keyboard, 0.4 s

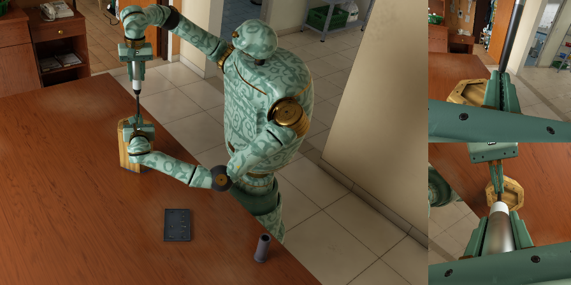R -214 689 1215, 1 100 0, -97 1 -26, 31. L -212 859 1205, -17 1 99, 99 -1 17, 3. Base. Camera 1133, 6 62 78, 100 -9 0

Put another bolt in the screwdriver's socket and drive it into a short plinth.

R> x31 L> a1 f5 w1 z2
